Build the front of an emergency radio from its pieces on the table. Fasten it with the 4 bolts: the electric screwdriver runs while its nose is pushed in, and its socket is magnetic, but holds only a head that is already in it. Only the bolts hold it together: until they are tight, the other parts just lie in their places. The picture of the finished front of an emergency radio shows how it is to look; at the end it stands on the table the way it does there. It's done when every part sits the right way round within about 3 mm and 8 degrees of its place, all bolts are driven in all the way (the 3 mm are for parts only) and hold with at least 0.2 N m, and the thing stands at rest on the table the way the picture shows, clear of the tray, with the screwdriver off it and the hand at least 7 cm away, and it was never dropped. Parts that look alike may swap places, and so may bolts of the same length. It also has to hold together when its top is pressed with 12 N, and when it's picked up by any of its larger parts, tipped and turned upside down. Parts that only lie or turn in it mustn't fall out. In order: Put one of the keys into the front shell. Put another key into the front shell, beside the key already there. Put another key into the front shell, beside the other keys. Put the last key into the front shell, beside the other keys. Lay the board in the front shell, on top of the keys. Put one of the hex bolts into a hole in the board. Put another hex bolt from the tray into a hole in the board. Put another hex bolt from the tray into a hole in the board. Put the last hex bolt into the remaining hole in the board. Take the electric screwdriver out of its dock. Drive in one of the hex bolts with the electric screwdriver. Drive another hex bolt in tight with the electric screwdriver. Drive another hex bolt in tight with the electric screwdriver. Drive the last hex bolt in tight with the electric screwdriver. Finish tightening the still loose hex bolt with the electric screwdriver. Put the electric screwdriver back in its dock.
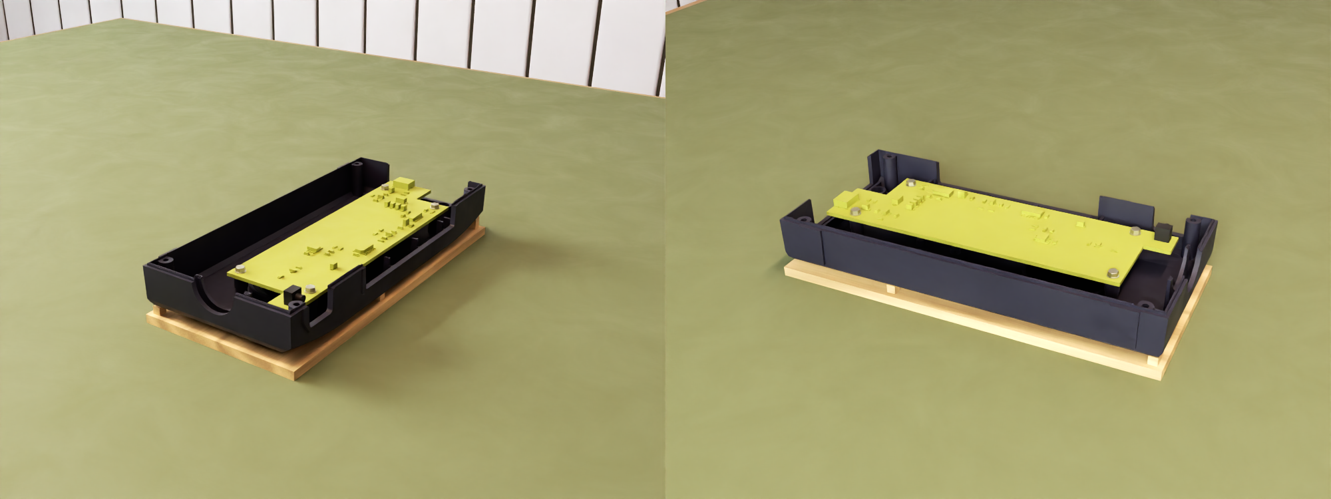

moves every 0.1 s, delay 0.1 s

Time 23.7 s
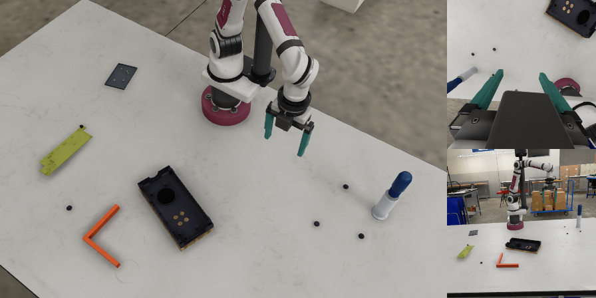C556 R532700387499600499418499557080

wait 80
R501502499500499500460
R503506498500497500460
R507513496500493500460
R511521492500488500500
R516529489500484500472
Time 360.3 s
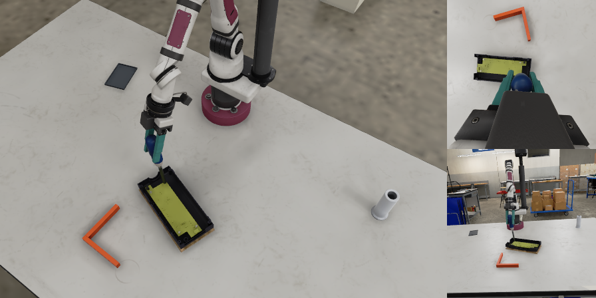C556 R447724397475593472443509582034

R503503496504500502500
R504502495504500502500
R503502496503500502500
R503503497503500502500
R502504498
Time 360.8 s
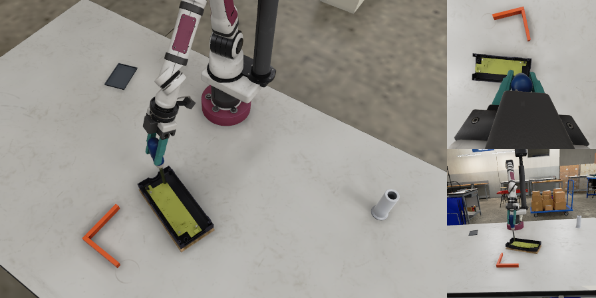C556 R448724395471593477443503582034

R501504499
R500504500
R500504500500500500500
R500504500
R500505500
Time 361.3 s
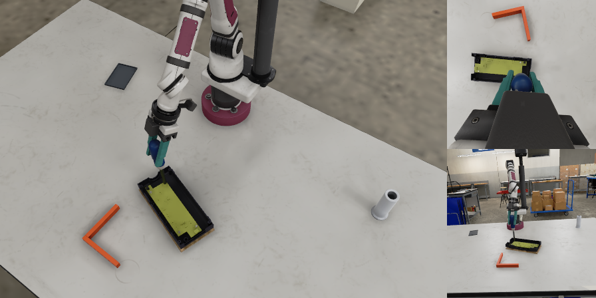C556 R449725394470593478443501582034

hold
hold
hold
hold
hold
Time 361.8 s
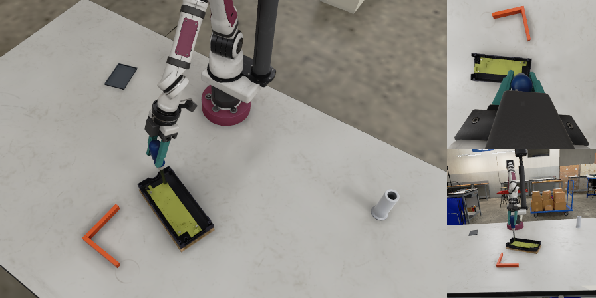C556 R449725394470593478443501582034

hold
hold
hold
hold
hold
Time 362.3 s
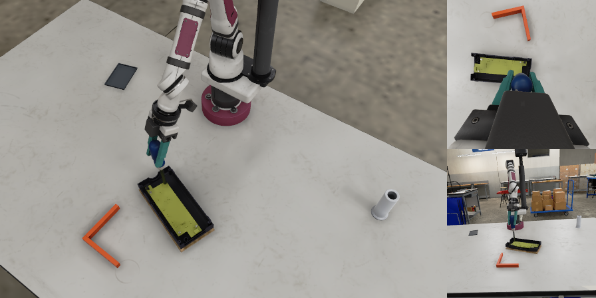C556 R449725394470593478443501582034

hold
hold
hold
hold
hold
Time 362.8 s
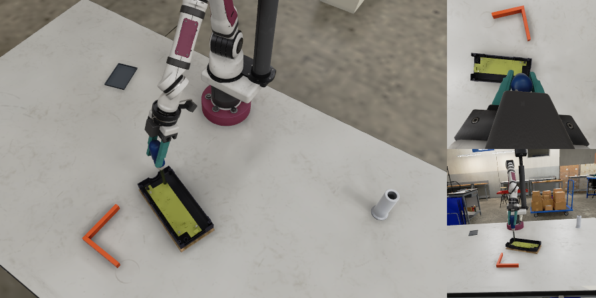C556 R449725394470593478443501582034

hold
hold
hold
hold
hold
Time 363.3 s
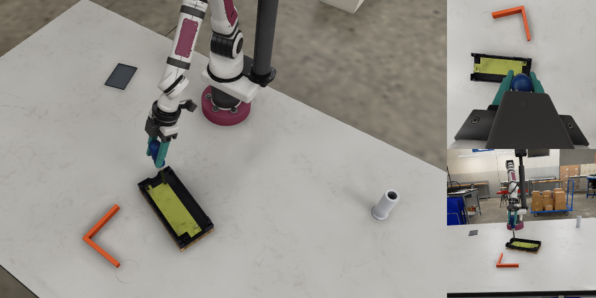C556 R449725394470593478443501582034

hold
hold
hold
hold
hold
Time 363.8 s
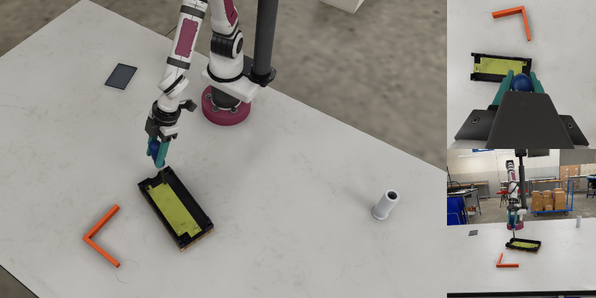C556 R449725394470593478442501582034

hold
hold
hold
hold
hold
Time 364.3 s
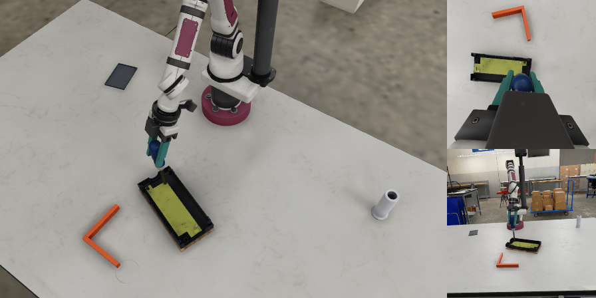C556 R449725394470593478443501582034

hold
hold
hold
hold
hold
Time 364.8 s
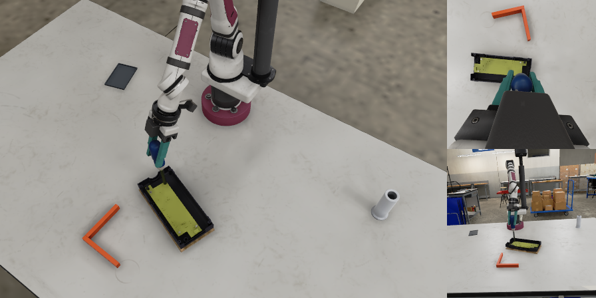C556 R449725394470593478443501582034

hold
hold
hold
hold
hold
